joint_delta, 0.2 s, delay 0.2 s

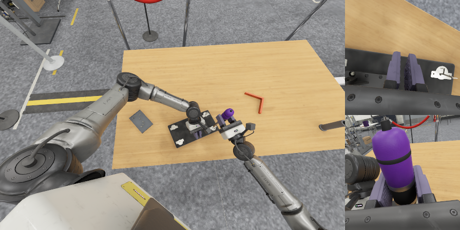R joints 44 45 -75 110 -83 -10 -43, 510 -61 993, 56 83 1, 83 -56 1, 36. L joints 62 25 -98 92 102 -52 111, 405 -13 838, -35 -53 -77, -83 55 0, 11. Torso joints 391. Base. Head 34 68. Camera 207 31 1515, 30 20 -93, 56 -83 0

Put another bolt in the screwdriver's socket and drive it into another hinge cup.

R500499501499496501504465 L505503503508502496505503
